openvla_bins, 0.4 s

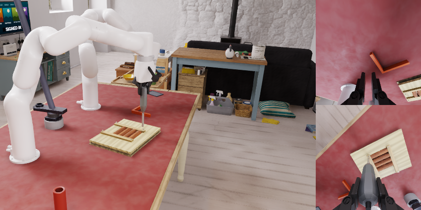R -71 -76 1497, -5 93 36, -80 18 -58, 33. L -86 -131 1948, -26 94 21, 53 32 -79, 13. Camera 713, 4 -94 -35

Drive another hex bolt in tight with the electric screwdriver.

131 135 126 128 128 128 57 128 128 128 128 128 128 38
